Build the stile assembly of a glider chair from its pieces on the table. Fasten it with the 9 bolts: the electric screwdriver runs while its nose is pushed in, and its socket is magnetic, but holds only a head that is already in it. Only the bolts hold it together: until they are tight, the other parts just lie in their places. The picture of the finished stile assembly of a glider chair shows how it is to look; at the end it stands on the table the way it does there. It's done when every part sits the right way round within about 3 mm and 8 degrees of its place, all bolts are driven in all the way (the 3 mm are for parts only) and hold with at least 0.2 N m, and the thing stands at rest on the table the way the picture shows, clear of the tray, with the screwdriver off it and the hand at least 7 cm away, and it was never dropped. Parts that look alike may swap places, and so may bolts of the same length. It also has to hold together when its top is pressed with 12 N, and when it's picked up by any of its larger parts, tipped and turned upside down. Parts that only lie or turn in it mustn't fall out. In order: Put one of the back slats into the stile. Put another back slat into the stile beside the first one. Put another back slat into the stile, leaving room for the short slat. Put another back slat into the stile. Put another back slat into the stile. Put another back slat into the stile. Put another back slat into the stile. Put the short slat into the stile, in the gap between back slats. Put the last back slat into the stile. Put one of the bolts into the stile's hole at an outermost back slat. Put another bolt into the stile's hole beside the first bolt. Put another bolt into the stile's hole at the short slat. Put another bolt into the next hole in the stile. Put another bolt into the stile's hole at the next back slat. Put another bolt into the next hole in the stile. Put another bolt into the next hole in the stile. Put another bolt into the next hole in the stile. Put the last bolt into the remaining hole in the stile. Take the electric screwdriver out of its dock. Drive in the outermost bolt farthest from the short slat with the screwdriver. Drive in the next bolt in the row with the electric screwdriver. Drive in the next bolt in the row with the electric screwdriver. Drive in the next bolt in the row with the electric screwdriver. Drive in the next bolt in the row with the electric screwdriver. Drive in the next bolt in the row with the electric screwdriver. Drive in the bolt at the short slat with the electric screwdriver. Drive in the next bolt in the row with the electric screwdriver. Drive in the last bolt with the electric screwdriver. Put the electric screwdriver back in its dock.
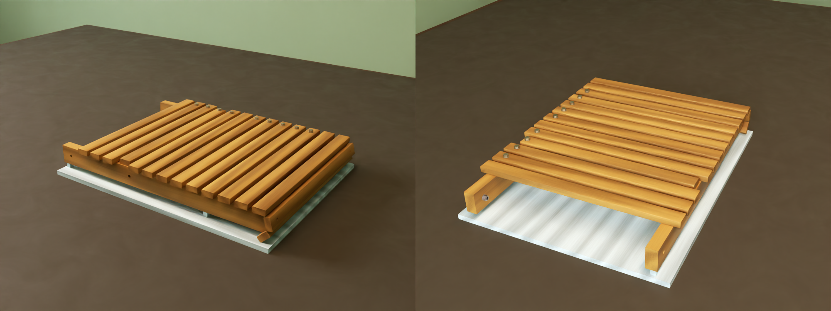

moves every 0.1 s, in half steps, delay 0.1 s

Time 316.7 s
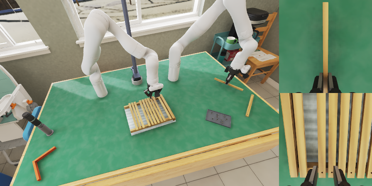C546 R512678406503600502404504472027e451546401 L662688440499600498429498430007e619545449

R455428481485500479504 L427468473497470518500
R455426483482500476500 L414472467498464520500
R455426483482500476500 L404476464500460523500
R455428483483500479500 L405478462500460523500
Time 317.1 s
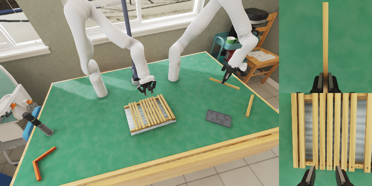C546 R504663402517598492405514471035e431533412 L648681435488599495446489416007e611540448

R457436484485502479500 L403480460501460525500
R468446489487502482500 L404478458501462525500
R476460489489500487504 L404478458503462526500
R484472491492500491500 L406478459505462526500
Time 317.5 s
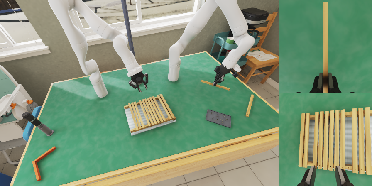C546 R496650399532593480408525469035e411525429 L627676426473596491475484405007e604537447

R487484494 L405478460507462527500
R495492496499500498500 L403476460509462527500
L403476460509464527500
R500500500 L403476460511464528500
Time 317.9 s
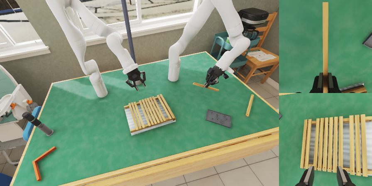C546 R493646398536590477409528468039e405524435 L607672418460590486506487401007e598536445

L403478460511464528500
L403478462512466530500
R500500500500500500503 L405478462514468531500
L404480464516468530500
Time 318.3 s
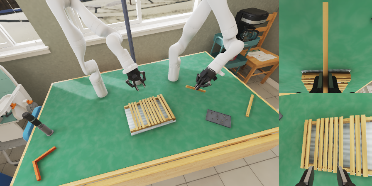C546 R493646398536590477410528468039e405524435 L587667410446582481533500405007e594535443

L406482465516468530500
R500500500500500500494 L406482465518470530500
L405482462518472532500
L404480464520472533500
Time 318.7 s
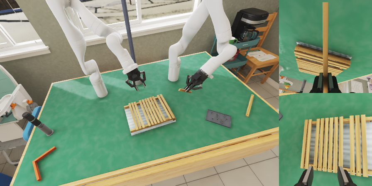C546 R493646398536590477410528468042e405524435 L567663402434572477551520416007e591535440

L406476465520472531500
L405476462522474531500
L405478460524476532500
L407480463524478534500
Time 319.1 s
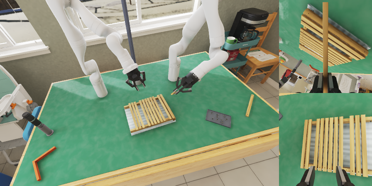C546 R493646398536590477410528468036e405524435 L547658394424560474559545433007e588537434

L406478465524478534500
L407478463526478534500
L407478461526482532500
L411478462524484532500
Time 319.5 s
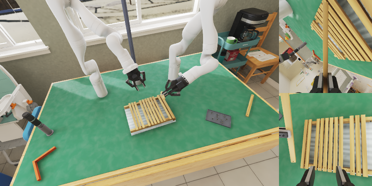C546 R493646398536590477409528468036e405524435 L527654386416546472554570453007e585541425

L418480466523486529500
L431484472520488524500
L446486478515490519500
L463490483511492513500
